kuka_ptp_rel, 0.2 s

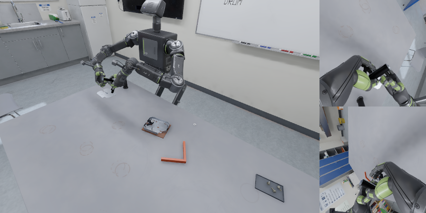R joints 54 48 -62 100 113 -33 102, 520 -40 226, 5 97 24, 47 19 -86, 37, tips 15 21 124, 24 73 125, 6 73 125, -10 40 66, -21 39 59. L joints 61 37 -57 111 68 -70 137, 491 2 219, 4 -94 -34, -52 -31 80, 14, tips 16 -31 124, 25 -60 126, 7 -61 125, -10 -43 56, -22 -42 51. Torso joints 384. Base. Camera 945 834 714, -59 -50 -63, -66 75 2

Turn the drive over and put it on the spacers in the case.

R: PTP_REL {A1 -1.37, A2 1.24, A3 1.47, A4 -0.10, A5 1.78, A6 -1.09, A7 -2.31}
L: PTP_REL {A1 -0.40, A2 1.45, A3 0.13, A4 0.09, A5 0.79, A6 0.89, A7 -3.84}
L: GRIP(0.6)
